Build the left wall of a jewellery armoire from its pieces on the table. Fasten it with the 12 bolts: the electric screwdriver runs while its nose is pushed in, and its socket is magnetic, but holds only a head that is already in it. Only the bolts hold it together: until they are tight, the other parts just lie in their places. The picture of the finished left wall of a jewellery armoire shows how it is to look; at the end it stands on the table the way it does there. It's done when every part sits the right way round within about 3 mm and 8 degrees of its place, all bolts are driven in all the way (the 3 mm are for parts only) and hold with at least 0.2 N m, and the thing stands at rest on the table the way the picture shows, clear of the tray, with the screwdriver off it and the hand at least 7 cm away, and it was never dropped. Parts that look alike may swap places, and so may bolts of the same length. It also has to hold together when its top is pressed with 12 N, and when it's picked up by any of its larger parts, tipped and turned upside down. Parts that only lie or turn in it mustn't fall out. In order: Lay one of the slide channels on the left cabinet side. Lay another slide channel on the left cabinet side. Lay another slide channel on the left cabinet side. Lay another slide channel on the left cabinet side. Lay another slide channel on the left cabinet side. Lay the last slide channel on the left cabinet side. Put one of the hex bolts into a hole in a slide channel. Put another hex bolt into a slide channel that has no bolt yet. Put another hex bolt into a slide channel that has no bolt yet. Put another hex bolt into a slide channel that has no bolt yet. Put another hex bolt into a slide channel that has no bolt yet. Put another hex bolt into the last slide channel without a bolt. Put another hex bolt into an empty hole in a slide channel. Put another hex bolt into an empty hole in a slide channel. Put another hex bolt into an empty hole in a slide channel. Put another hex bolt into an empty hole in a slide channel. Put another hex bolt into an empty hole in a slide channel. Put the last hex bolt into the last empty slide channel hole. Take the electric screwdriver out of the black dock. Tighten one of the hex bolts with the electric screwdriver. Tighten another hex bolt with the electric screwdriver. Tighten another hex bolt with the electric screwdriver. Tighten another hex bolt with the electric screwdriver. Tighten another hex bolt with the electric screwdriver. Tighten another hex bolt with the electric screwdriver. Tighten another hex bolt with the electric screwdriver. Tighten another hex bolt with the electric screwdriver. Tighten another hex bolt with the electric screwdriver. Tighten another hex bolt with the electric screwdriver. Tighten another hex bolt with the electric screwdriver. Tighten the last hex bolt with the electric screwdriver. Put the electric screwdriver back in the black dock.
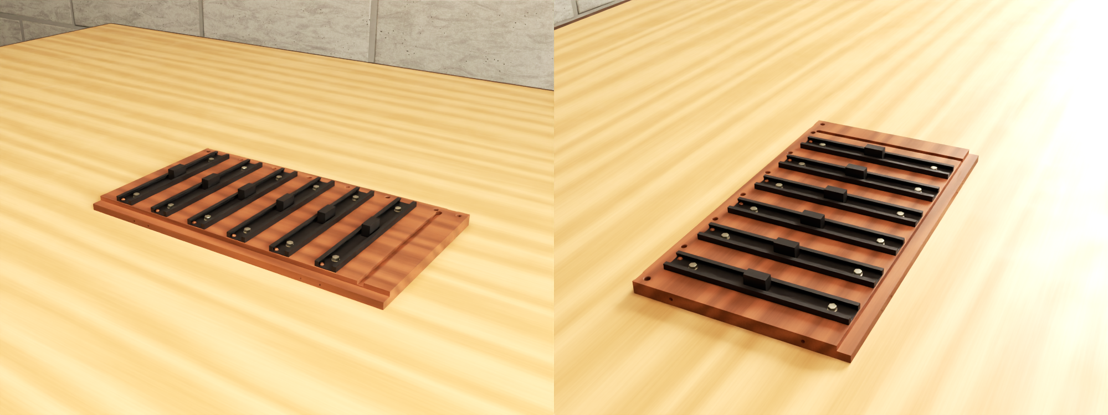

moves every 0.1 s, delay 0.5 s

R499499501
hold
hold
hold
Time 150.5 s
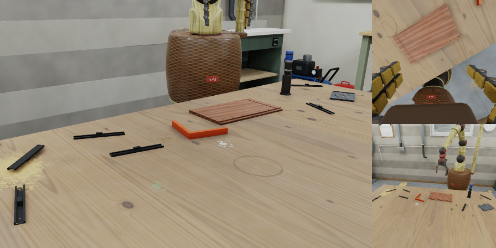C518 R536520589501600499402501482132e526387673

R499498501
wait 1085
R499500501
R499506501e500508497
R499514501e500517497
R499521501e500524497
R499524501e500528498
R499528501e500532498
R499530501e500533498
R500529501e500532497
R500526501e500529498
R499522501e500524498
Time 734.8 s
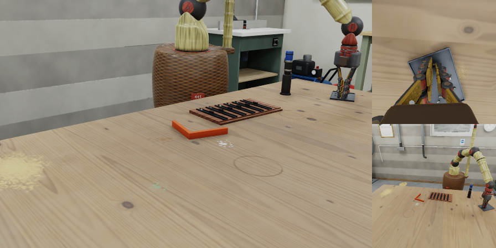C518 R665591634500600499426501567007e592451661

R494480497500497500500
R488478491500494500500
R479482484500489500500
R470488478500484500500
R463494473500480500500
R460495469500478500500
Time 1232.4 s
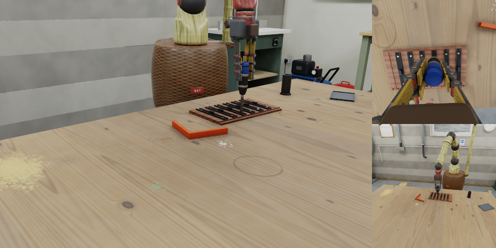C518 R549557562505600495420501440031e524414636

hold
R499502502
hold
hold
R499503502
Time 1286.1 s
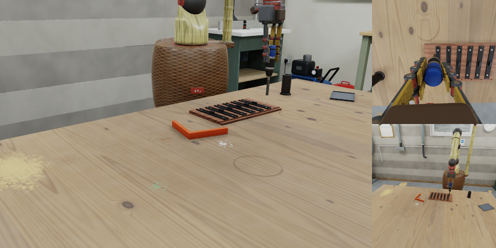C518 R578543590506600496428502430031e530404658

R521488542501475500500
R522493542501475499500
R522496542501475499500
R521496541501475499500
R521496541501475500500e509497507
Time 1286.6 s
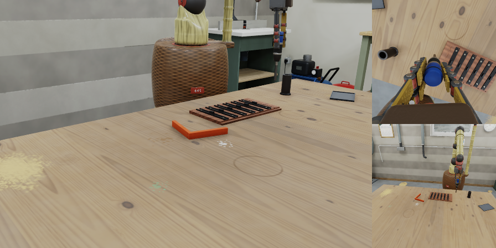C518 R589534610507600498465501406031e528399671

R521497542501475500500
R521498542501476499500
R519500539502477499500
R515503530501482499500
R510510520501488500500
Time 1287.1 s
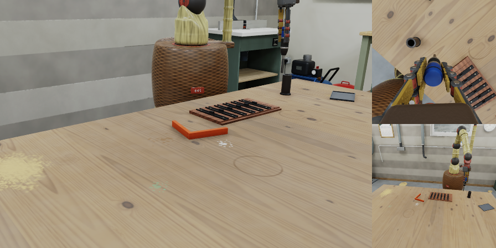C518 R602532633507600501510501401031e529397678

R505517510501494500500
R502522503
R500523500500499499500
R498522500
R497521501
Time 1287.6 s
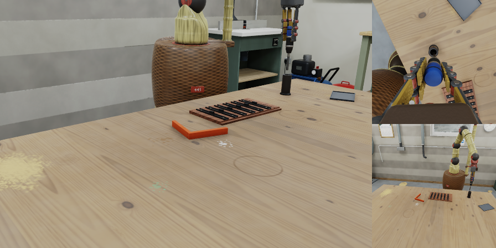C518 R611534650506600504544501410031e533397682

R498521501
R499520501
R499517501
R498512501
R498508501
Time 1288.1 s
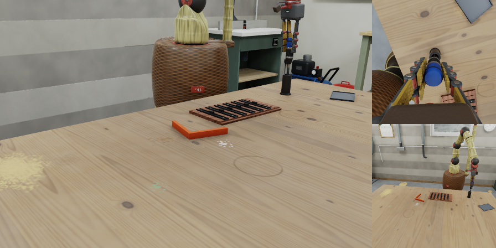C518 R611547651506600505546502411031e541402678

R498505500
R499504500
R499502501
R499501501
hold
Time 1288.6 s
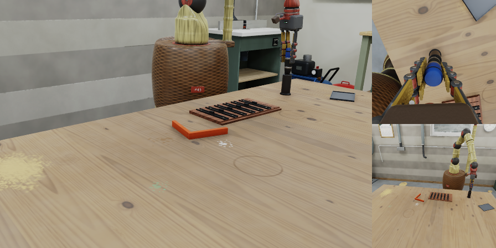C518 R611556651506600505546501411031e547406676

hold
hold
hold
hold
R499499502501500500521
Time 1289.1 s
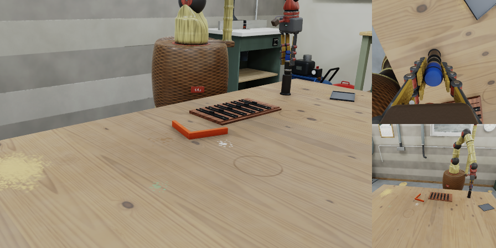C518 R611558650506600504546501411031e548406675

hold
hold
hold
hold
hold
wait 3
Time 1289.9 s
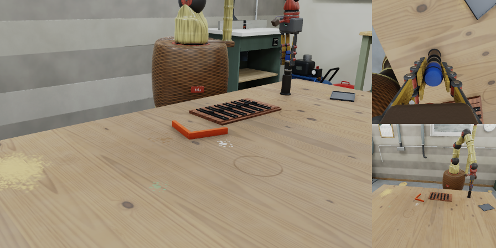C518 R611558650506600505546501411034e548407675

hold
hold
hold
hold
R499496500
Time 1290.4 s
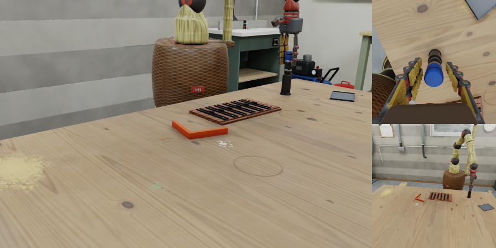C518 R611559651506600505546502411052e548407675

R498492500
R498486500
R499479501
R499472501
R498467502
R498464502
R499462502
R499461502
R500463501
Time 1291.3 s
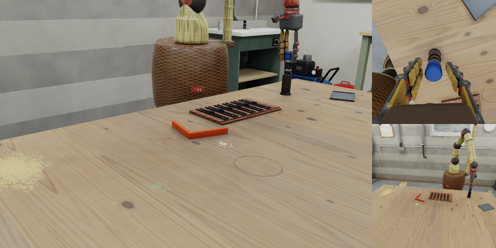C518 R611552650506600505546502411052e543403677

R500468501
R500475501
R500483500
R499490500
R499495500
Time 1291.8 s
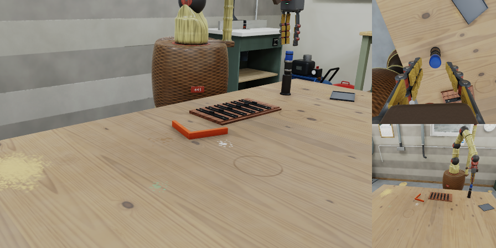C518 R611533651507600505546502411052e532397682

hold
hold
hold
hold
hold
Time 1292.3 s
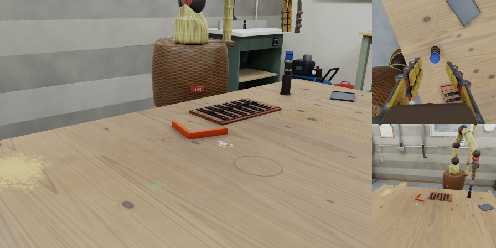C518 R612524651506600505546502411052e528395684

hold
hold
hold
hold
hold
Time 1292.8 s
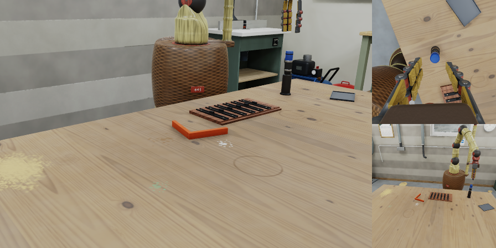C518 R612524651506600506546502411052e528395684

hold
hold
hold
hold
hold
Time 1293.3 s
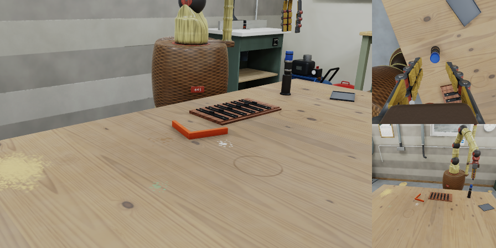C518 R612524651506600506546502411052e528395684

done
